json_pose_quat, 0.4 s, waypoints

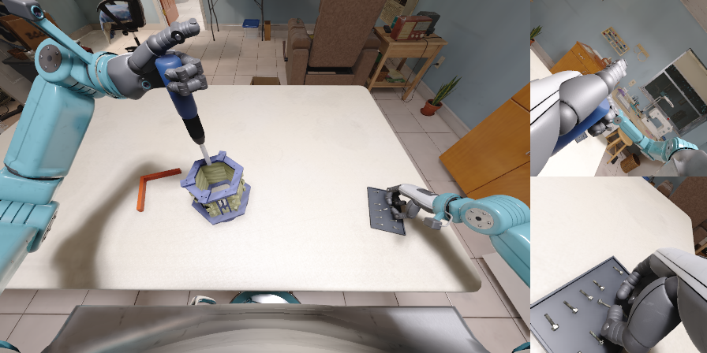R 405 -392 11, -1 16 -99, 100 4 -1, 3, tips 18 34 106, 18 60 108, 6 44 74. L 392 106 401, -77 -63 3, -63 77 5, 0, tips 66 -95 79, 22 -46 81, 5 -44 79. Base. Head 0 55. Camera 167 0 525, 57 0 -82, 0 -100 0
{"right": {"position": [0.405, -0.392, 0.011], "rotation": [0.058, -0.692, -0.718, -0.052], "gripper": 0.003, "thumb": [0.018, 0.034, 0.106], "index": [0.018, 0.060, 0.108], "middle": [0.006, 0.044, 0.074]}, "left": {"position": [0.392, 0.106, 0.401], "rotation": [0.682, 0.251, -0.649, 0.224], "gripper": 0.000, "thumb": [0.066, -0.095, 0.079], "index": [0.022, -0.046, 0.081], "middle": [0.005, -0.044, 0.079]}, "base": [0.000, 0.000, 0.000], "head": [0.002, 0.961]}

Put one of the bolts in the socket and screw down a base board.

{"right": {"position": [0.404, -0.390, 0.010], "thumb": [0.018, 0.033, 0.106], "index": [0.018, 0.060, 0.107]}, "left": {"rotation": [0.680, 0.252, -0.652, 0.224], "thumb": [0.065, -0.095, 0.079], "index": [0.022, -0.047, 0.077], "middle": [0.005, -0.044, 0.074]}}
